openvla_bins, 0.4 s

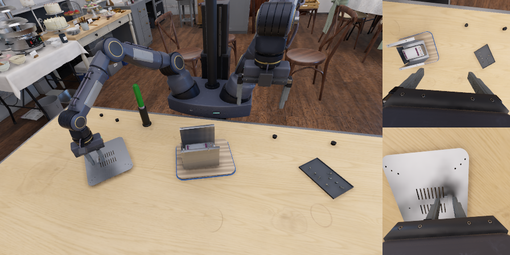R -405 141 854, 8 74 66, -88 37 -31, 30. L 206 -77 593, 8 74 66, 96 12 -25, 110. Camera 657, -8 -75 -66

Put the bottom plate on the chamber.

128 128 128 128 128 128 0 128 128 128 128 128 128 255
